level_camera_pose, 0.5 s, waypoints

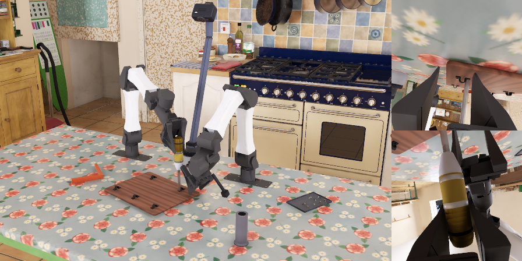R -71 657 1717, 43 49 -75, 87 0 50, 36. L -5 817 1696, -45 74 50, -72 3 -70, 55. Camera 1600, 0 32 95, 100 1 0
R482664679543549425587500550036 L499704674455574550428503430055

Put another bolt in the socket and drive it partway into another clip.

R483656678545545423587500550026
